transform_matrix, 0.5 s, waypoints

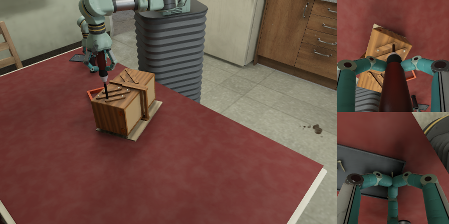R 489 -195 6, 0 0 -100, -69 73 0, 1, tips 0 -9 132, 7 3 131, -7 4 132. L 517 576 319, 1 2 -100, 99 17 1, 26, tips 0 23 132, 18 -9 132, -17 -8 132. Base. Camera 634 1547 835, -29 -74 -61, -93 37 -1
right matrix: -0.725 -0.689 0.001 0.489 -0.689 0.725 -0.003 -0.195 0.001 -0.003 -1.000 0.006; gripper: 0.001; thumb: 0.000 -0.009 0.132; index: 0.007 0.003 0.131; middle: -0.007 0.004 0.132
left matrix: -0.166 0.986 0.010 0.517 0.986 0.166 0.018 0.576 0.016 0.013 -1.000 0.319; gripper: 0.026; thumb: 0.000 0.023 0.132; index: 0.018 -0.009 0.132; middle: -0.017 -0.008 0.132
base: 0.000 0.000 0.000

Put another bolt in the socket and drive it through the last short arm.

right matrix: -0.725 -0.689 0.001 0.497 -0.689 0.725 -0.003 -0.204 0.001 -0.003 -1.000 0.004; gripper: 0.000; thumb: 0.000 -0.007 0.131; index: 0.004 0.002 0.129; middle: -0.004 0.003 0.130
left matrix: -0.166 0.986 0.006 0.516 0.986 0.166 0.012 0.576 0.011 0.008 -1.000 0.314; gripper: 0.011; thumb: 0.000 0.008 0.123; index: -0.001 0.003 0.116; middle: 0.000 0.002 0.119
